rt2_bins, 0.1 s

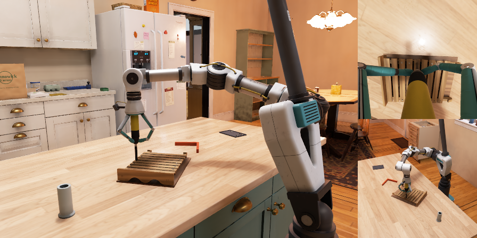R 671 172 99, 0 -1 -100, 5 -100 1, 20, tips 0 -17 166, 16 7 166, -13 7 166. Base. Camera -239 854 446, 68 -70 -20, -72 -69 -1

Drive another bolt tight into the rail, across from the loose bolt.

0 128 128 128 128 128 128 247 128 128 128 128 128 128 128 128 128 128 128 128
